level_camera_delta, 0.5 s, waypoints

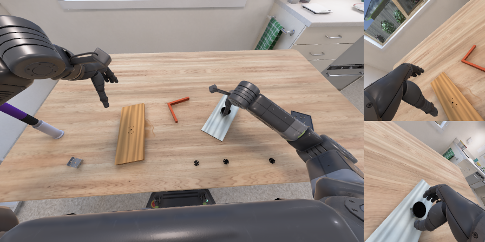R 229 487 383, 0 100 0, 40 0 92, 67, tips 15 6 125, 21 88 126, 4 88 125, -12 89 122, -27 87 110. L -248 310 314, 0 100 0, 7 0 -100, 96, tips 15 12 123, 21 -106 124, 4 -106 125, -13 -107 122, -28 -104 102. Base. Head -3 53. Camera 551, 0 85 53, 100 -1 0

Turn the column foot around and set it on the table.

R500521500500500500501t500499500i500500500m500500500r500500500l499504499 L500500500500500500500t500500500m500500500l500500500
